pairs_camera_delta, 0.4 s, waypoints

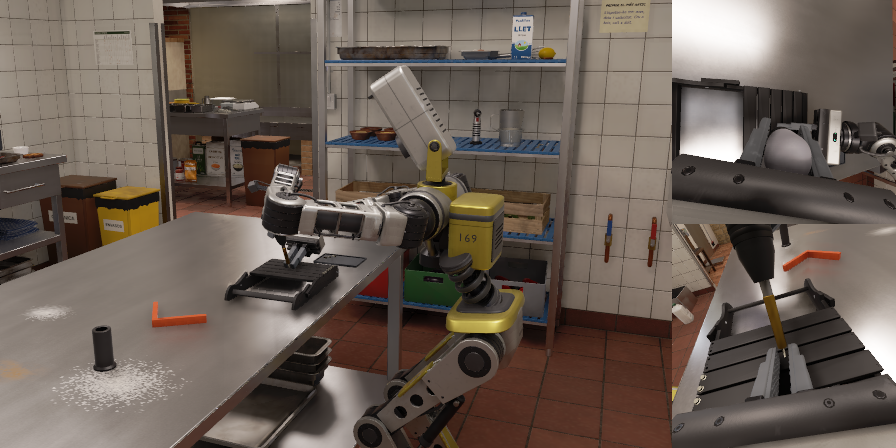R -133 116 2016, -40 64 -66, -89 -11 44, 13. L -170 15 1940, -19 66 73, 52 -57 64, 34. Base. Camera 653, -1 -97 -24

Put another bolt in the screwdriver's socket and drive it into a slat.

R: position x=+14 y=-19 z=+21 rotation rx=+0.6 ry=+0.0 rz=-0.3 | L: position x=+3 y=-4 z=-2 rotation rx=-0.4 ry=-0.1 rz=+0.3 grip=-10 | base forward=+0 left=+0 turn_left=+0.0
